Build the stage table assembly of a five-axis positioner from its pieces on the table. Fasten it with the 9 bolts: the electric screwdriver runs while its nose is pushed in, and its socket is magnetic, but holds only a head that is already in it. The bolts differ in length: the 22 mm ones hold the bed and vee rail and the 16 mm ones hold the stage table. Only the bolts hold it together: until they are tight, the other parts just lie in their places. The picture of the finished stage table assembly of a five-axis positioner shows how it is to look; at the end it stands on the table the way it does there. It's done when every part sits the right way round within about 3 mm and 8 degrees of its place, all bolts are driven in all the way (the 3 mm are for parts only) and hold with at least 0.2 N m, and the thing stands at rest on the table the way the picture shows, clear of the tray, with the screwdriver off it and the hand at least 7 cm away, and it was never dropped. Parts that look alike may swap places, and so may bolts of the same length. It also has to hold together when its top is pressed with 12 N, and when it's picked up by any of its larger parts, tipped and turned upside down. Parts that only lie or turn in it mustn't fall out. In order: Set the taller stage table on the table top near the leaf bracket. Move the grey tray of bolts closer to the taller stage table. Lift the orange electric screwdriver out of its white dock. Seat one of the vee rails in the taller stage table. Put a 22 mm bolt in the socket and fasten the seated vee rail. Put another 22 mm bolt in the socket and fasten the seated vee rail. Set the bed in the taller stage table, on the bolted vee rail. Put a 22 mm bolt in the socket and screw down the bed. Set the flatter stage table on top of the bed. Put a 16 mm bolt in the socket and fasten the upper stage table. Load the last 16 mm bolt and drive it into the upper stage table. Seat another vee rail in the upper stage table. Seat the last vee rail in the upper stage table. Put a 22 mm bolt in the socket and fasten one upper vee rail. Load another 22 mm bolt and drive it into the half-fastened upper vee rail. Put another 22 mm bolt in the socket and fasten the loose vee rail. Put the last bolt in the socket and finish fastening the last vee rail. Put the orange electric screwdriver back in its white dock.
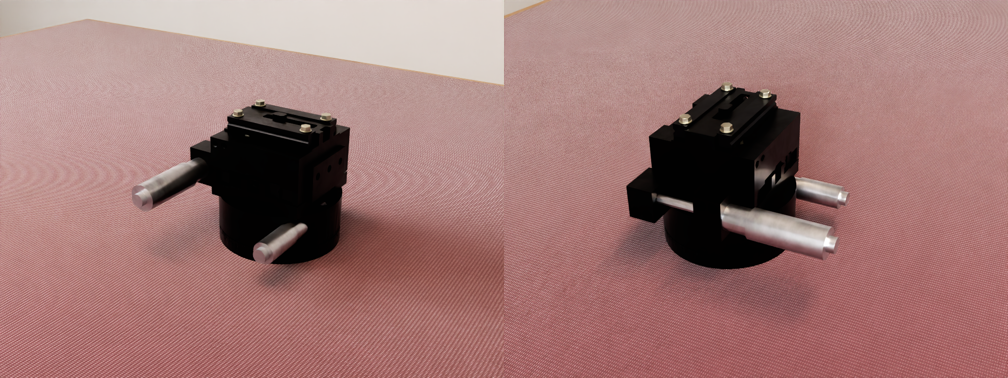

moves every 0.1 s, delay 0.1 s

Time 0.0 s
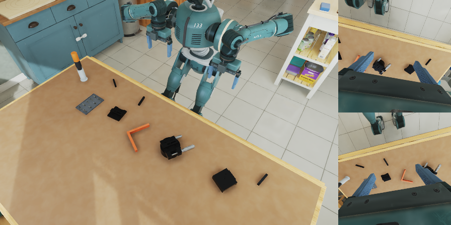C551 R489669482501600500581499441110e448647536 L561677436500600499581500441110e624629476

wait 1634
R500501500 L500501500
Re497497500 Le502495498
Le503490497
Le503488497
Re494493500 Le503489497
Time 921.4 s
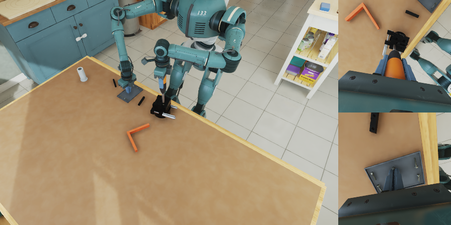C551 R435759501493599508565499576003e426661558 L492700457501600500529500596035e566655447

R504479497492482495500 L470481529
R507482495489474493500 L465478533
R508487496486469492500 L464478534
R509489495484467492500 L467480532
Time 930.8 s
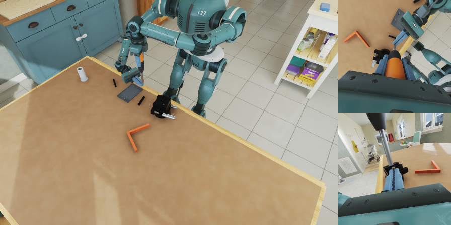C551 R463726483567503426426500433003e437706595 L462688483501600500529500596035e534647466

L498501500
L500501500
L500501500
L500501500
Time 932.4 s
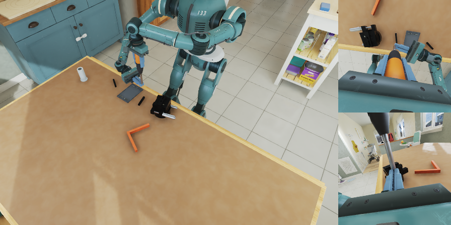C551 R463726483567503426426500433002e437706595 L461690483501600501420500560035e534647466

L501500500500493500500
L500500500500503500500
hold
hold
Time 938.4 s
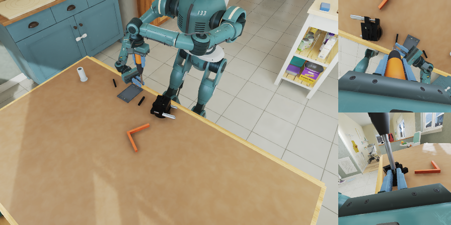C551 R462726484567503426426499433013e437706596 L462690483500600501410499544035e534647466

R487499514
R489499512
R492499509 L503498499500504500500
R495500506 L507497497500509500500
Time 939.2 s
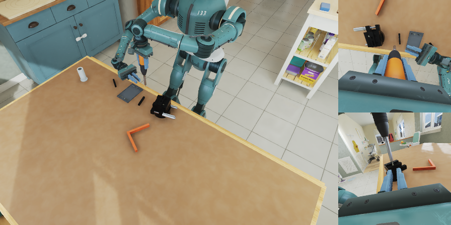C551 R456726490567503426426499433013e436704600 L469690479500600501433499575035e542648460

L525502485500537499500
L525501485500538499500
L524501486500538500500
L523502486500537500500
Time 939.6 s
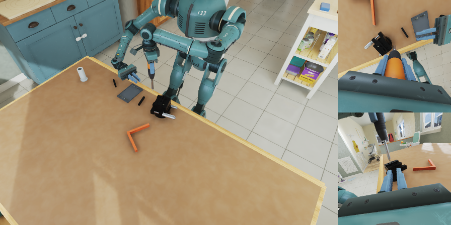C551 R456726490567503426426499433013e436704600 L479692473501600500477500597035e549649454

L520503487500533500500
L517505489500527499500
L512508493500519499500
L507510497500511500500
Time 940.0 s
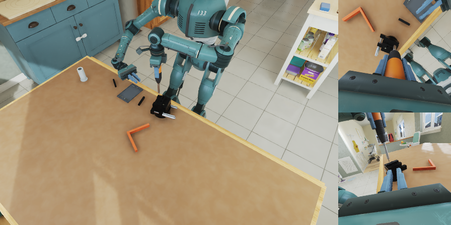C551 R456726490567503426426499433013e436704600 L488695468501600500525500597035e560652449

L503510499500505500500
L501508500
L499505500
L499502500
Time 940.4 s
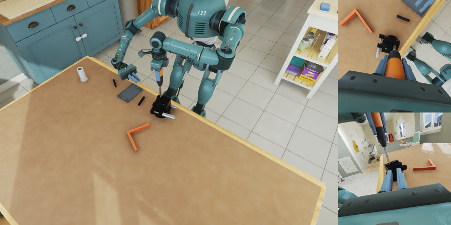C551 R456726490567503426426499433013e436704600 L488699468501600500529500596035e561654449

L500501501
hold
hold
hold
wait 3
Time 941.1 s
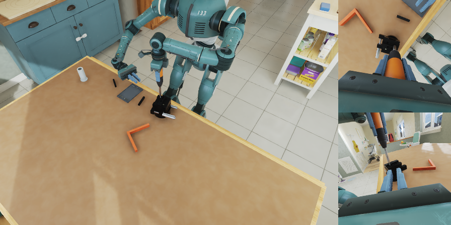C551 R456726490567503426426499433013e436704600 L488699468501600500529500596035e561654449

hold
hold
hold
hold
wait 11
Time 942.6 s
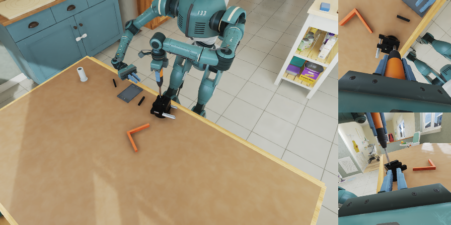C551 R456726490567503426426499433013e436704600 L488699468501600500529500596035e561654449

hold
hold
hold
hold
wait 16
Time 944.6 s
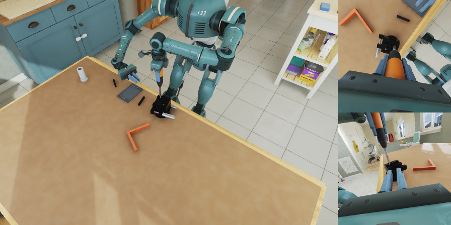C551 R456726490567503426426499433013e436704600 L488699468501600500529500596035e561654449

hold
hold
hold
hold
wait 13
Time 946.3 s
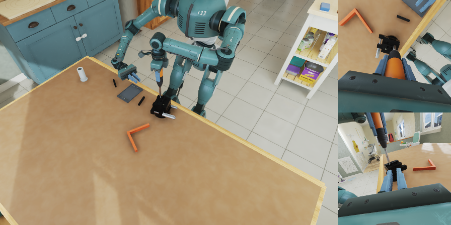C551 R456726490567503426426499433013e436704600 L488699468501600500529500596035e561654449

hold
hold
hold
hold
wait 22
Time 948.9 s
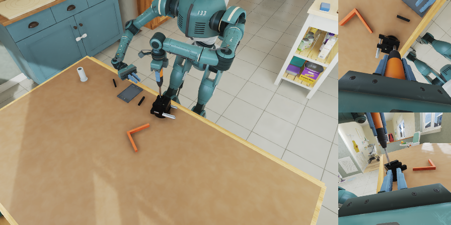C551 R456726490567503426426499433013e436704600 L488699468501600500529500596035e561654449

hold
hold
hold
hold
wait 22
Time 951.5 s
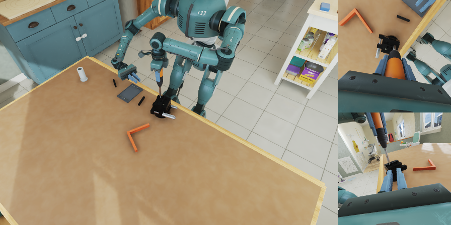C551 R456726490567503426426499433013e436704600 L488699468501600500529500596035e561654449

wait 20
L500499500
L500500500
L499501500
L500502500
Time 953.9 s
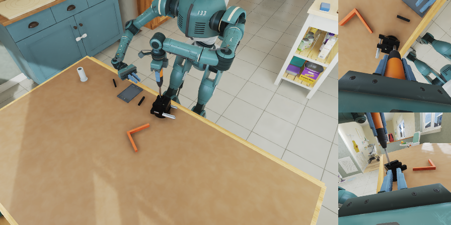C551 R456726490567503426426499433013e436704600 L488699468501600500529500596035e561654449

L500502500
L500503501
L500503501
L501503500
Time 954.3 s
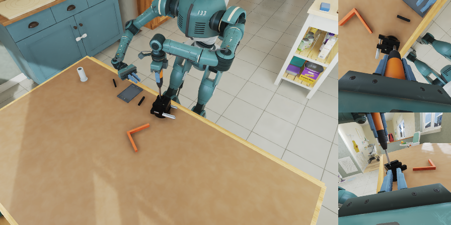C551 R456726490567503426426499433013e436704600 L488701468501600500529500596035e560655449

L501503500
L500504500
L500504500
L500504500
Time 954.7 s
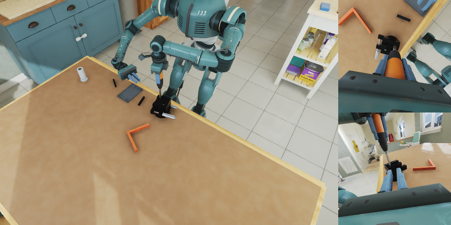C551 R456726490567503426426499433013e436704600 L488703468501600500529500596035e561656449

L500504500
L500503500
L500499500
hold
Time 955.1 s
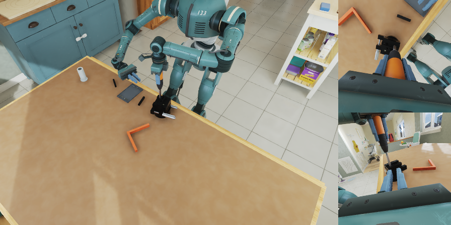C551 R456726490567503426426499433013e436704600 L488704468501600500529500596035e561657449

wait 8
L500502500
L500503500
L500505499
L500505499
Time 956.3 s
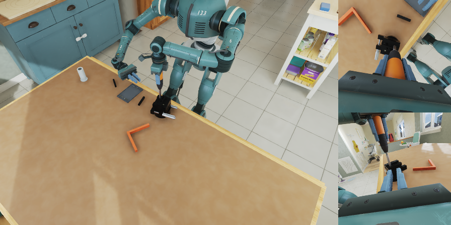C551 R456726490567503426426499433013e436704600 L488704468501600500529500596035e561657449

hold
L500505499
hold
hold
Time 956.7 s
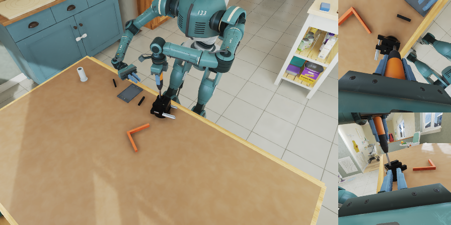C551 R456726490567503426426499433013e436704600 L488705468501600500529499596035e561657449

L501505500
hold
L500505500
L500505500
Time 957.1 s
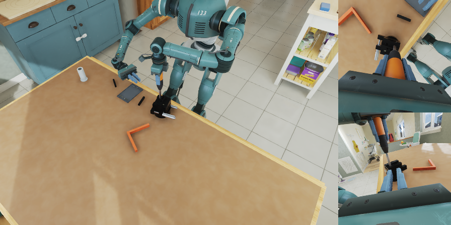C551 R456726490567503426426499433013e436704600 L488705468501600500529500596035e561657449

hold
L500505500
L500506499
hold
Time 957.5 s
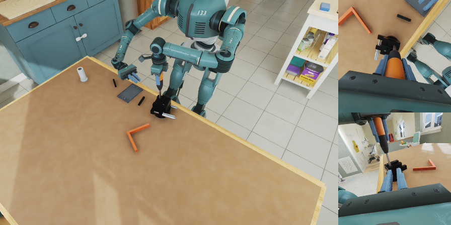C551 R456726490567503426426499433013e436704600 L488705468501600500529500596035e561658449

hold
hold
hold
L500505500
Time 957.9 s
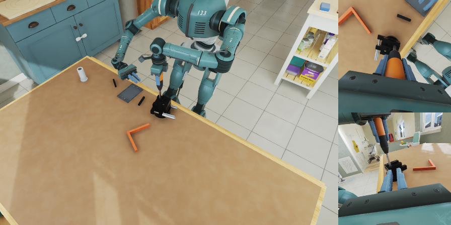C551 R456726490567503426426499433013e436704600 L488706468501600500529500596035e561658449

L500506500
hold
hold
hold
